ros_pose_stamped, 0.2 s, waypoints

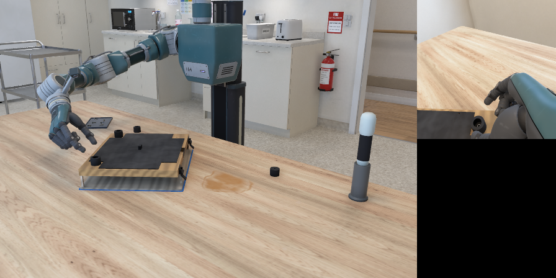R 663 165 115, -38 61 -70, 85 53 0, 29, tips 15 16 124, 15 77 126, 7 43 74, -10 40 66, -21 39 60. Base. Camera 1149 1107 472, -67 -66 -32, -70 71 -1
pose: {position: {x: 0.6633, y: 0.1647, z: 0.1149}, orientation: {x: -0.448, y: -0.805, z: -0.189, w: 0.341}}
gripper: {position: 0.0289}
thumb: {thumb_x: 0.0148, thumb_y: 0.0163, thumb_z: 0.1241}
index: {index_x: 0.0152, index_y: 0.0771, index_z: 0.1257}
middle: {middle_x: 0.0067, middle_y: 0.0433, middle_z: 0.0738}
ring: {ring_x: -0.0097, ring_y: 0.0400, ring_z: 0.0659}
little: {little_x: -0.0208, little_y: 0.0388, little_z: 0.0599}
base: {forward: 0.0000, left: 0.0000, turn_left: 0.000}

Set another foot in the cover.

pose: {position: {x: 0.6488, y: 0.1521, z: 0.1266}, orientation: {x: -0.433, y: -0.815, z: -0.179, w: 0.340}}
gripper: {position: 0.0275}
thumb: {thumb_x: 0.0148, thumb_y: 0.0173, thumb_z: 0.1241}
index: {index_x: 0.0152, index_y: 0.0761, index_z: 0.1257}
middle: {middle_x: 0.0067, middle_y: 0.0434, middle_z: 0.0735}
ring: {ring_x: -0.0097, ring_y: 0.0404, ring_z: 0.0660}
little: {little_x: -0.0211, little_y: 0.0392, little_z: 0.0594}
